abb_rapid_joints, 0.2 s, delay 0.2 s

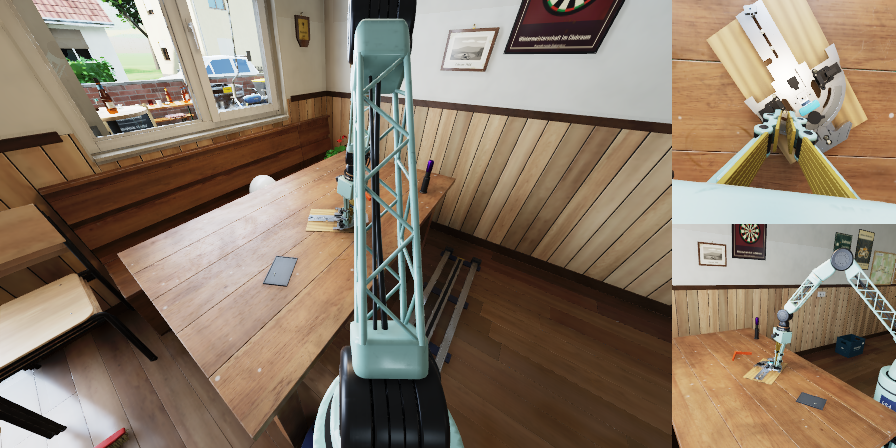R joints 57 41 104 8 31 -55, 483 -646 808, 10 -2 -99, -16 -99 0, 11. Torso joints 12. Base. Head -56 37. Camera 28 138 1456, 45 -67 -60, -83 -56 0
MoveAbsJ [56.8,40.7,104.3,8.3,31.0,-54.9], vmax, fine, tool0;
g_MoveTo 11.0;
Set_torso [11.7];
Set_base [0.0,0.0,0.0];
Set_head [-56.2,36.7];

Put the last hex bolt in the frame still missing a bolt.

MoveAbsJ [56.3,37.4,105.5,7.9,31.9,-53.4], vmax, fine, tool0;
Set_base [0.0,-0.1,0.0];
